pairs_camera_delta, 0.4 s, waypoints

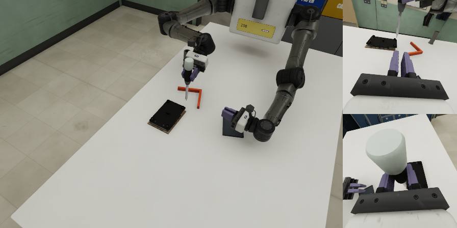R 73 -166 1000, -47 86 -22, -86 -38 34, 31. L 238 -7 1016, -81 -43 39, 58 -60 55, 10. Base. Camera 865, 0 -67 -74

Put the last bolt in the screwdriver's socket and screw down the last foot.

R: position x=-68 y=-16 z=+47 rotation rx=+0.0 ry=+0.0 rz=+0.1 grip=-31 | L: position x=-1 y=+0 z=+0 rotation rx=+0.1 ry=+0.2 rz=-0.2 grip=+1 | base forward=+0 left=+0 turn_left=+0.0
